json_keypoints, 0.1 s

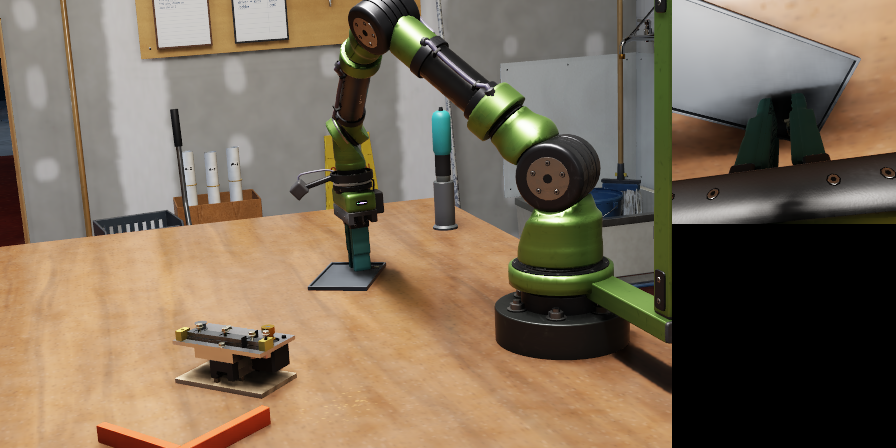R 154 -431 20, -3 0 -100, 1 -100 0, 16. Camera 561 1185 455, -22 -95 -22, -97 24 -7
{"arm": {"points": [158.2, -431.1, 139.6, 154.2, -413.0, 19.7, 154.7, -449.3, 19.7]}}

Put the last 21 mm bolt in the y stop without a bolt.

{"arm": {"points": [157.2, -430.4, 135.6, 153.4, -412.5, 15.7, 153.8, -448.7, 15.7]}}
